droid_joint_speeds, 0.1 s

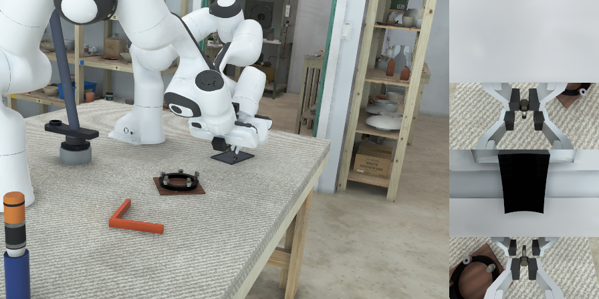R joints -18 39 58 130 29 7 -91, 510 41 138, 0 65 -76, 100 0 0, 10. L joints -50 58 65 137 -49 14 -43, 510 67 122, 0 -64 -77, -100 0 0, 24. Camera 952 -1217 528, -32 90 -29, 93 36 9

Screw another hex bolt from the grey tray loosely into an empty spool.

[0.25, -0.29, -0.26, 0.02, -0.05, 0.14, 0.22, 0.93, -0.30, -0.01, 0.20, 0.11, 0.07, 0.15, -0.10, 0.70]
